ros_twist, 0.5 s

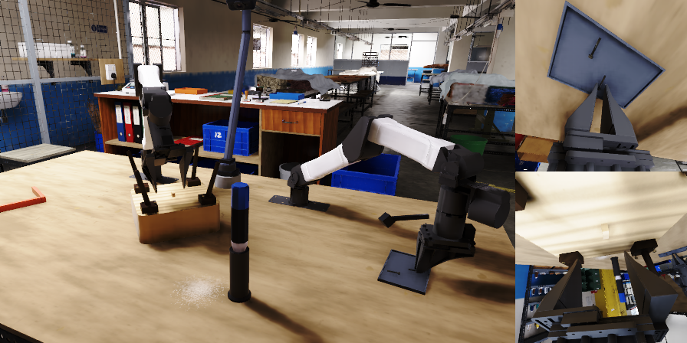R 379 21 879, 37 48 -80, -78 62 1, 74. L 342 667 777, -1 0 -100, -98 -18 1, 13. Camera 1135 604 1220, -88 -37 -30, -39 92 2

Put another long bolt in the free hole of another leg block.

right_twist: {linear: {x: 0.000, y: 0.000, z: 0.000}, angular: {x: 0.00, y: 0.00, z: 0.00}}
right_gripper: {position: 0.074}
left_twist: {linear: {x: -0.008, y: -0.001, z: -0.003}, angular: {x: 0.00, y: 0.00, z: 0.00}}
left_gripper: {position: 0.013}
